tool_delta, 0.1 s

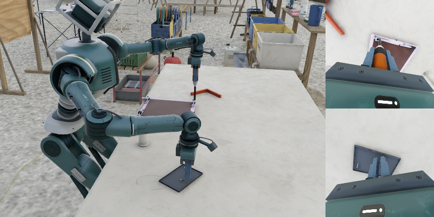R 97 698 987, 1 100 0, -19 0 -98, 8. L 180 563 1663, 0 100 0, -15 0 -99, 30. Base. Camera 738, 0 41 91, 100 -1 0

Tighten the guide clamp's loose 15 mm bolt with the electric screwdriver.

R500500500500500500501 L501501505500500500470 B500500500
